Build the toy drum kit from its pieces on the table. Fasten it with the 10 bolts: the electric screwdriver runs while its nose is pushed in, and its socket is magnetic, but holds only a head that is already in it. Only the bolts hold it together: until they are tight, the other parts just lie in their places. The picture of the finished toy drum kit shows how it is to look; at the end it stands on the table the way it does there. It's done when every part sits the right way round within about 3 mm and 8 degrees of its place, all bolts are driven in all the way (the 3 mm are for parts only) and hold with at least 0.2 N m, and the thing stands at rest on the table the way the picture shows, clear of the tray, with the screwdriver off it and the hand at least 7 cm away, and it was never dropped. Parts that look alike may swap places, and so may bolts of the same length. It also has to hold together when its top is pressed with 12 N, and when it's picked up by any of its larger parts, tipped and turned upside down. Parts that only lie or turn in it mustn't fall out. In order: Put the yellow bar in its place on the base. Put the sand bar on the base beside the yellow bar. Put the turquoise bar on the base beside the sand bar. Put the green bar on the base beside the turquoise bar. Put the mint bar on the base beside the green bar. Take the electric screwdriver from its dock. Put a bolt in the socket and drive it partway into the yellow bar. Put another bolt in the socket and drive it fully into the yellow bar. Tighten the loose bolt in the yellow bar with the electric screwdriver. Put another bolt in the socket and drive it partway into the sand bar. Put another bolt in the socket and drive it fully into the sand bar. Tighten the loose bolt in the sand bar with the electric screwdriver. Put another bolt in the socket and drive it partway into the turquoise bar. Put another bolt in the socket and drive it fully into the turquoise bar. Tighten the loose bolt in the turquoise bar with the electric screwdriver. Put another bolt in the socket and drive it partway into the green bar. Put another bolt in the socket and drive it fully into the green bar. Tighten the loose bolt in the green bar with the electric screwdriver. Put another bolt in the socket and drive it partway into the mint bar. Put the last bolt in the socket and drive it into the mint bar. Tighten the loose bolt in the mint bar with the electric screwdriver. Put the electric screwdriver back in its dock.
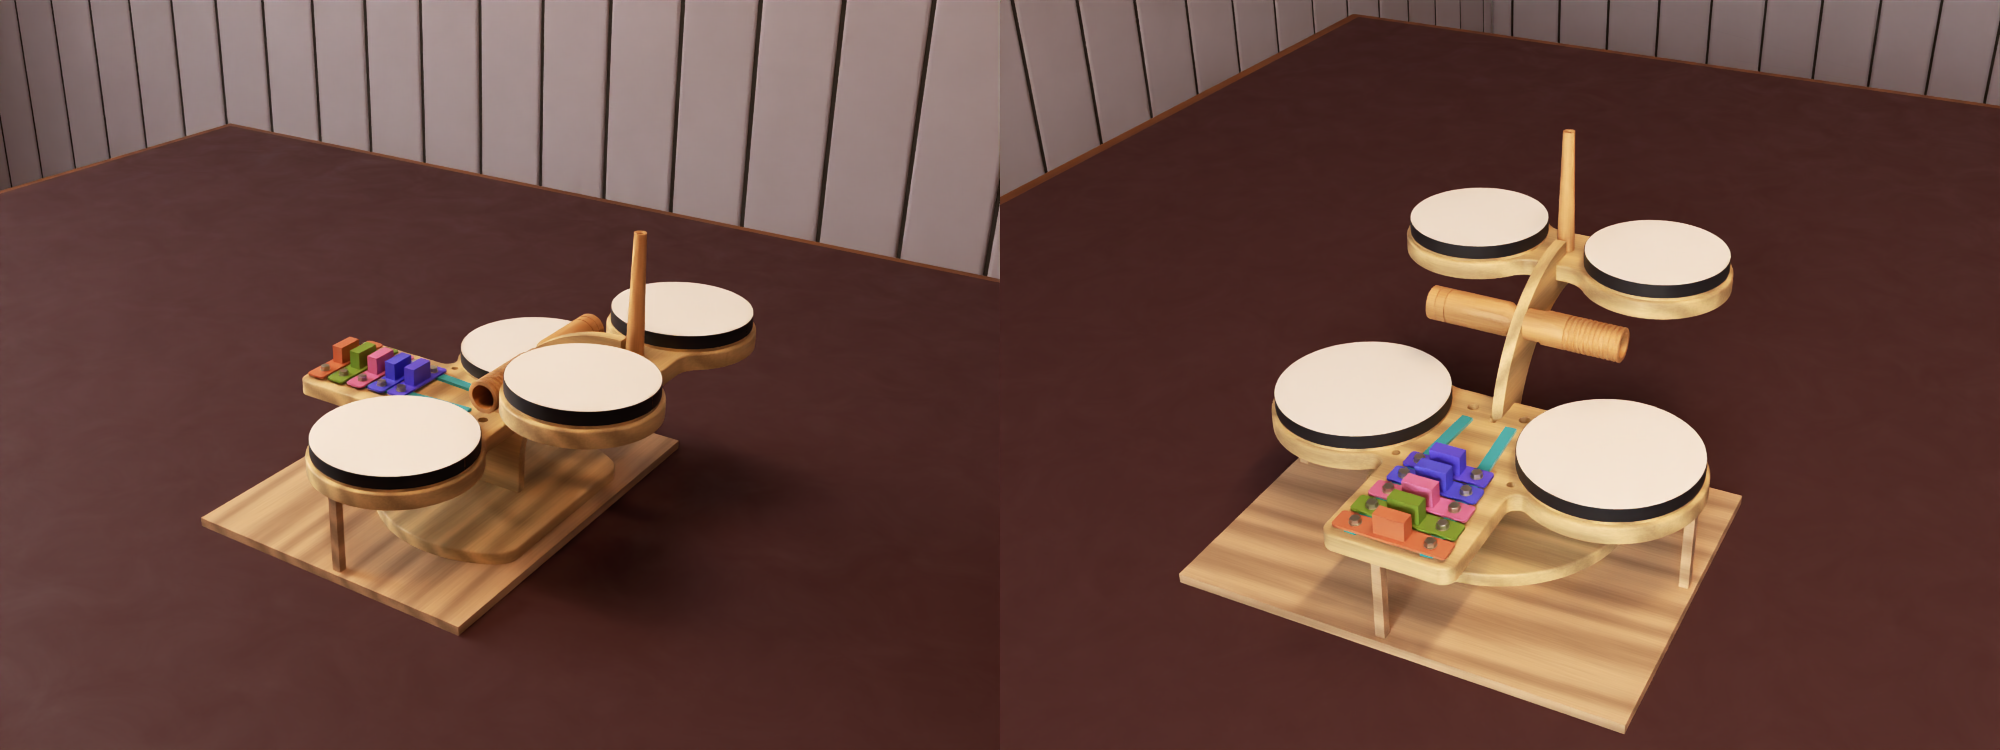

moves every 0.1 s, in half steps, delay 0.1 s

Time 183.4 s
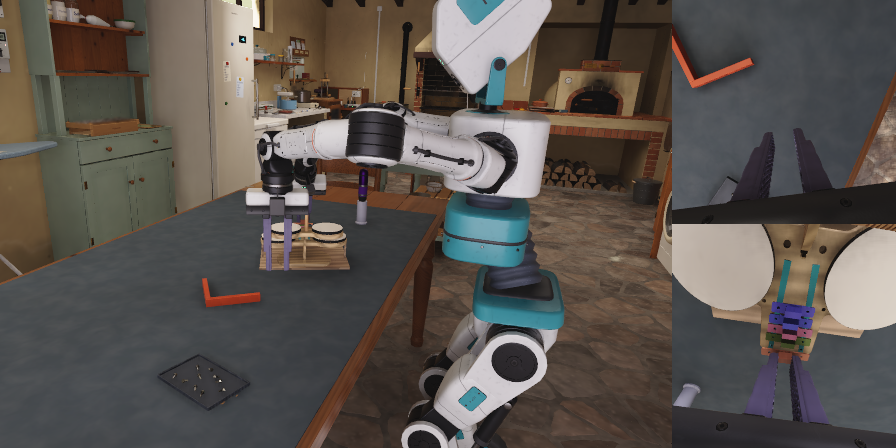C517 R477617630497589546400502490017e544533631 L473604499503600499599498513027e517524440

R498514501
R500510500
R500506500
hold
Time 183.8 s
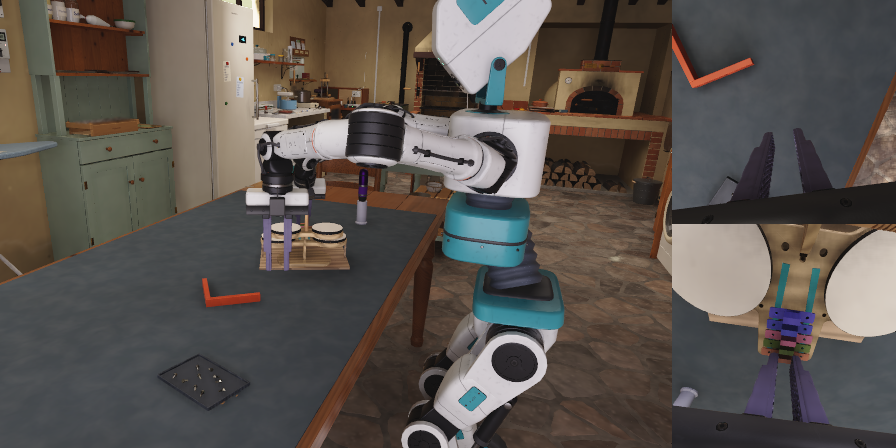C517 R477619630497589546400501490017e543535631 L473604499503600499599498513027e517524440

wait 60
R500504500500500500515
R500504500500500500510
hold
hold
hold
hold
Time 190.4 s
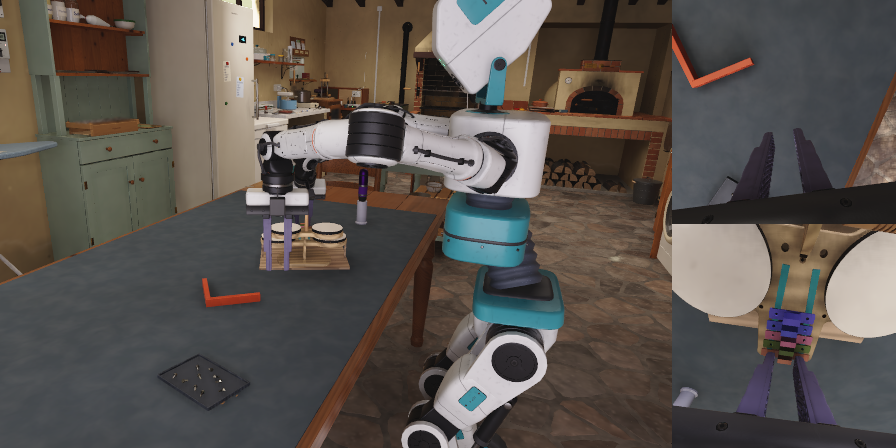C517 R477619630497589546401501490027e543535631 L473604499503600499599498513027e517524440

R500498500
R500490500
R500478500
R504464505497502500504
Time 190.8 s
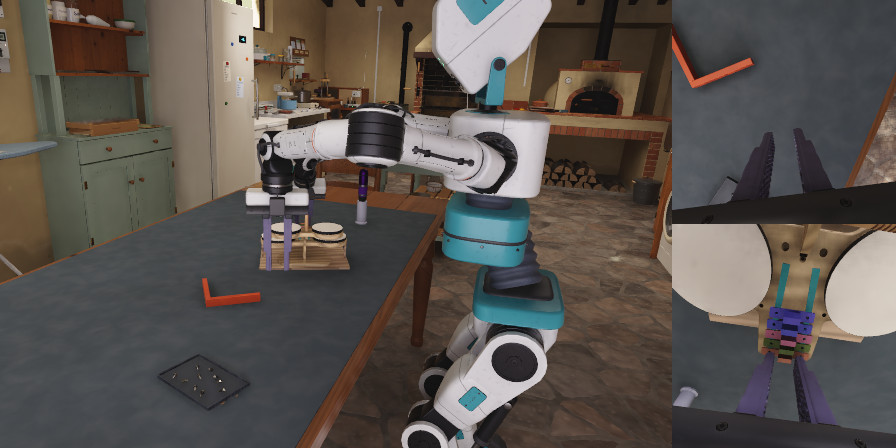C517 R477617630497589546400501490027e544534631 L473604499503600499599498513027e517524440

R510450513494506499500
R522438526490512500500
R537430540484518499508
R547426550480524500500
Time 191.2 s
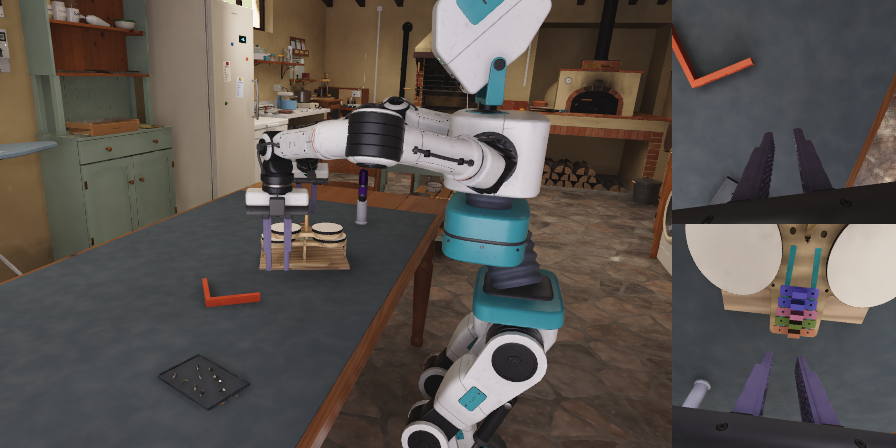C517 R482604636500592539400501498035e549526639 L473604499503600499599498513027e517524440

R550430555477526499504
R554436560476528501500
R556440566474528502504
R557446567472530503500
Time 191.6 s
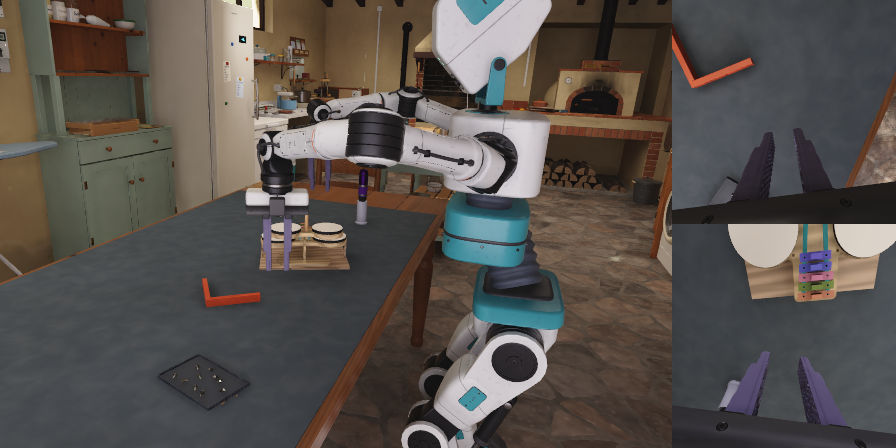C517 R493589649505598521402501519043e563520655 L473604499503600499599497513027e517524440

R558454569472532506505
R558462569473532507500e580496555
R558468572473532510504
R557472574473534510500
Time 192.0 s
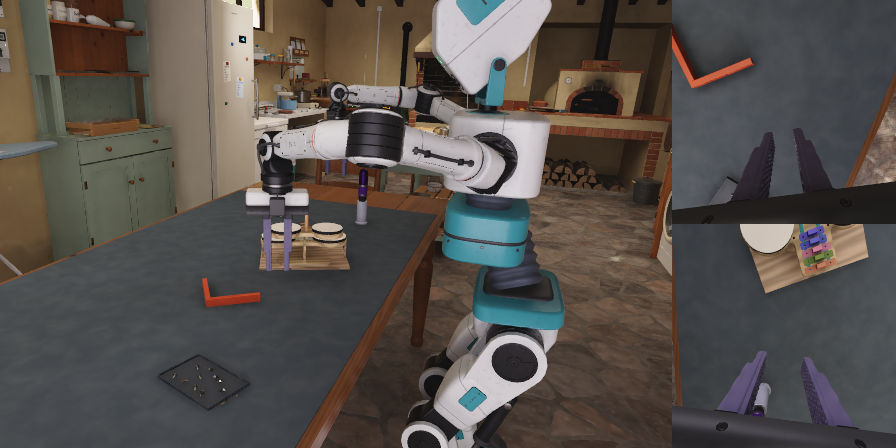C517 R506581664500600499409501541052e581520668 L473604499503600499599497513027e517525440

R558478579474534512505
R558482579475534516500
R558488579474534519505
R558496579476536518500
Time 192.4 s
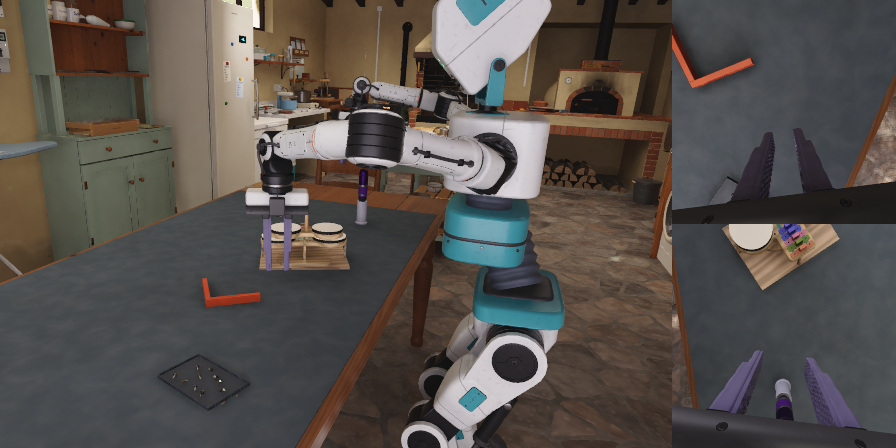C517 R519576681486597481423501563062e600525676 L473604499503600499599498513027e517525440

R555506581477536519504
R553518582481534521500
R552528581482532523503
R547536574484530522500
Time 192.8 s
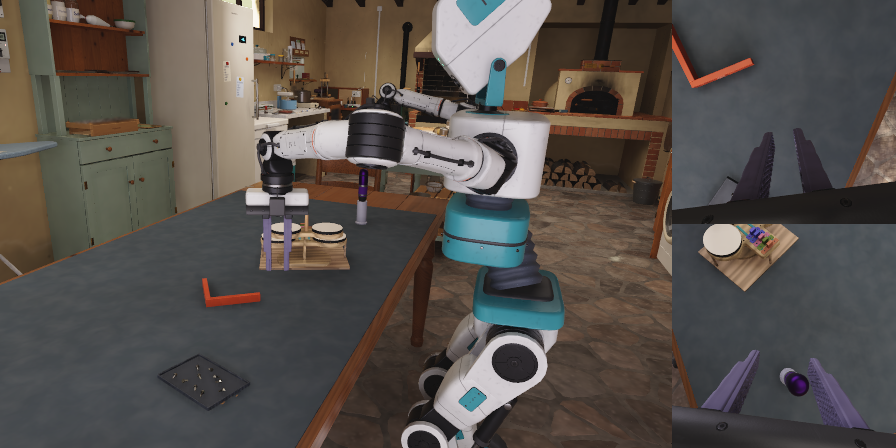C517 R529579696467590473439501579069e614532679 L473604499503600499599498513027e517525440

R543542568487528520500
R534536552492522516500
R522524533496514511500
R510512517496506505500
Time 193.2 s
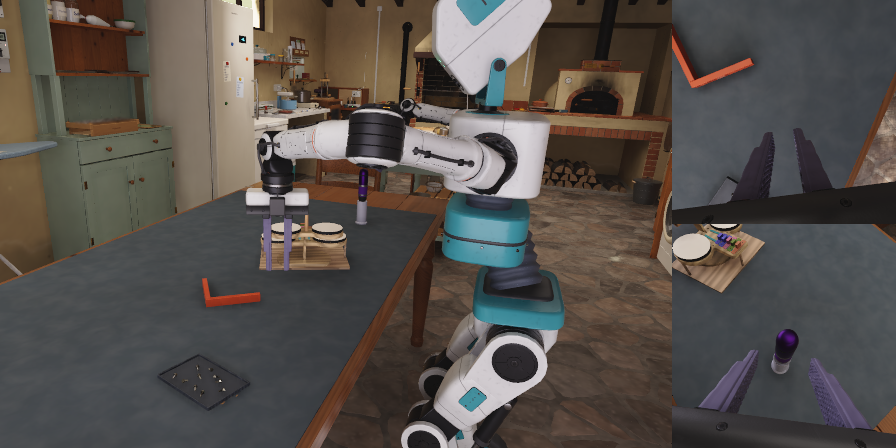C517 R538587710449581473455502589069e629539678 L473604499503600499599498513027e517525440

R503506508498502501504
hold
hold
hold
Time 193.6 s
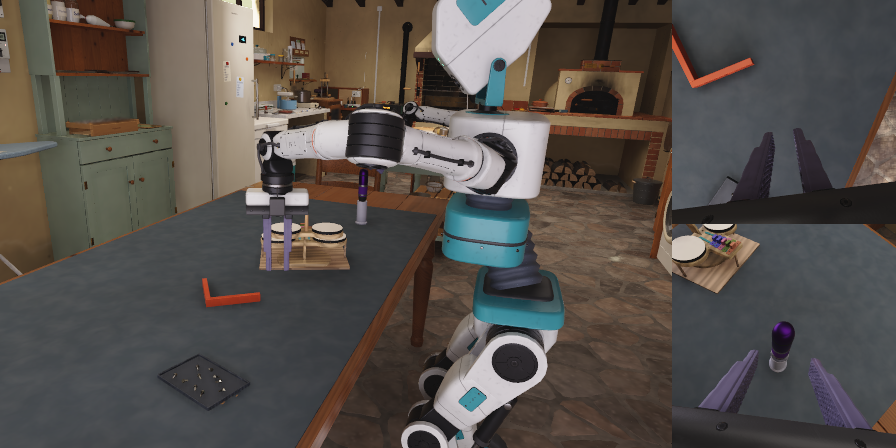C517 R539588711448581473456502590070e629539678 L473604499503600499599498513027e517525440

hold
R500500500500500500497
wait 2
R500500500500500500507
hold
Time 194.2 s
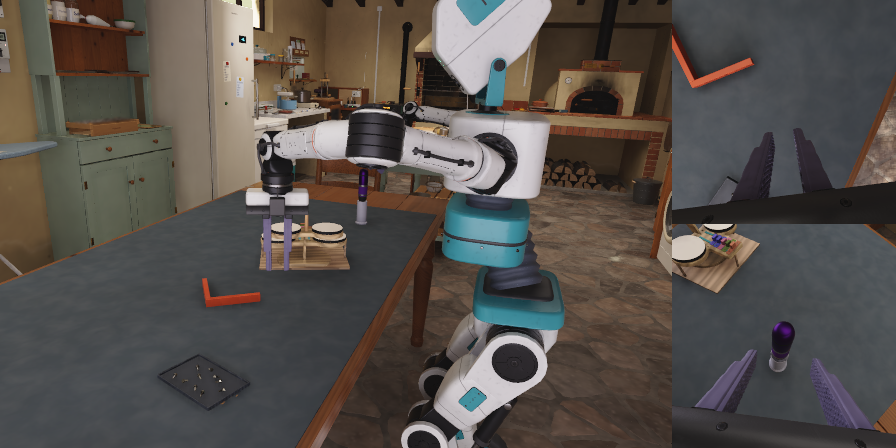C517 R539588711448581473456502590070e629539678 L473604499503600499599498513027e517525440

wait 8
R498502497500500500503
R492510493
R486524488501500502494
R476538481
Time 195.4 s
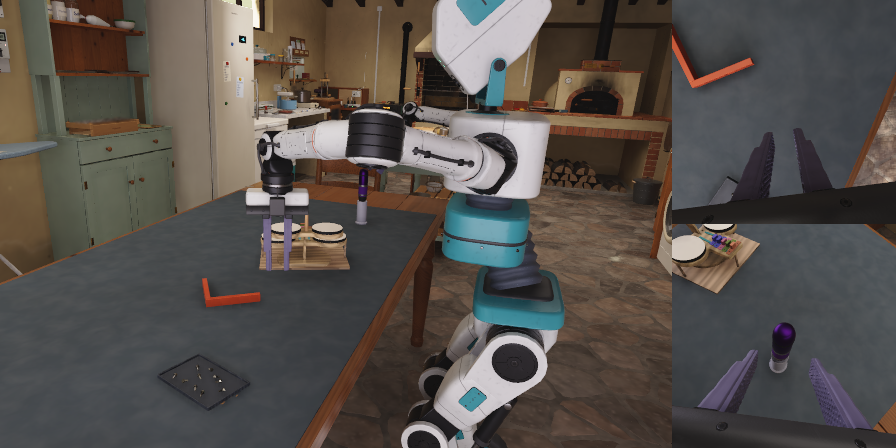C517 R538589710448581473456502590070e629540678 L473604499503600499599498513027e517525440

R472548479500502500490
R471544481
R474540485500500500495
R475540486
